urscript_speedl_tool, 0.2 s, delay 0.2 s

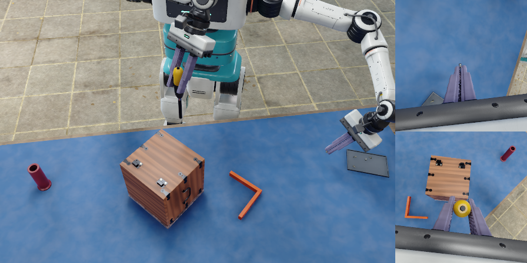R -59 699 738, -31 89 -34, -74 0 68, 30. L 474 987 721, -38 92 13, -56 -34 75, 2. Base. Camera 1091, 0 78 63, 100 -1 0

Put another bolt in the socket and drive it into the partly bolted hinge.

speedl(in_tool([0.000, 0.000, 0.000, 0.00, 0.00, 0.00]), a=5) # right
rq_move(255) # right
speedl(in_tool([0.186, 0.124, 0.063, -0.34, 0.26, 0.50]), a=5) # left
rq_move(255) # left
set_base([0.000, 0.000, 0.00])
